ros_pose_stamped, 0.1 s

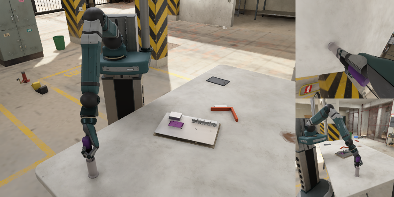R 709 -31 136, 64 -57 -52, 17 76 -62, 0, tips 77 84 84, 22 51 93, 6 42 76. Base. Camera 1451 351 815, -87 -10 -48, -10 99 -4
pose: {position: {x: 0.7093, y: -0.0311, z: 0.1362}, orientation: {x: -0.038, y: 0.870, z: -0.342, w: 0.353}}
gripper: {position: 0.0000}
thumb: {thumb_x: 0.0775, thumb_y: 0.0836, thumb_z: 0.0840}
index: {index_x: 0.0215, index_y: 0.0508, index_z: 0.0934}
middle: {middle_x: 0.0056, middle_y: 0.0424, middle_z: 0.0763}
base: {forward: 0.0000, left: 0.0000, turn_left: 0.000}

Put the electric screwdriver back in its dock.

pose: {position: {x: 0.7088, y: -0.0306, z: 0.1367}, orientation: {x: -0.038, y: 0.871, z: -0.342, w: 0.352}}
gripper: {position: 0.0960}
thumb: {thumb_x: 0.0405, thumb_y: -0.0174, thumb_z: 0.1170}
index: {index_x: 0.0205, index_y: 0.1228, index_z: 0.1114}
middle: {middle_x: 0.0046, middle_y: 0.1224, middle_z: 0.1123}
base: {forward: 0.0003, left: 0.0000, turn_left: 0.000}
